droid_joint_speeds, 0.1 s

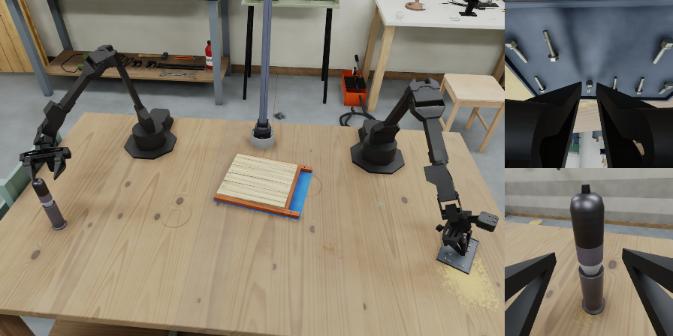R joints -49 11 119 92 64 52, 473 -665 165, 91 33 -26, 34 -94 0, 60. L joints -15 24 103 -39 34 -109, 523 666 21, 30 44 -85, -83 55 -1, 13. Camera 1300 84 1005, -74 -7 -66, -10 100 0

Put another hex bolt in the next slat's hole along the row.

[0.00, 0.00, 0.00, 0.00, 0.00, 0.00, 0.09, 0.00, 0.03, 0.02, -0.06, -0.04, 0.06, 0.80]
